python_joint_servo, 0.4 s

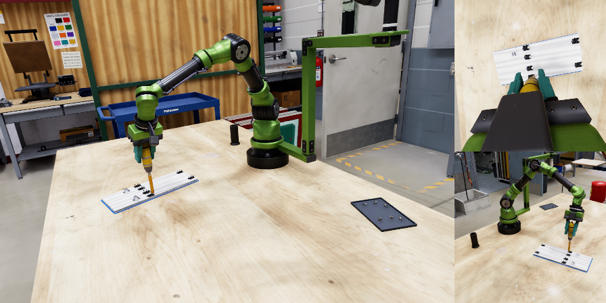R joints -38 37 -35 85 -26 72 70, 483 30 144, 10 -42 -90, -97 -23 0, 33. Camera 621 1013 473, -38 -86 -33, -90 43 -8
arm.servo_j([-0.667, 0.642, -0.606, 1.491, -0.456, 1.257, 1.213])
arm.gripper.move(0.033)

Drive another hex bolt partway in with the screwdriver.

arm.servo_j([-0.668, 0.635, -0.608, 1.488, -0.460, 1.267, 1.208])
arm.gripper.move(0.000)
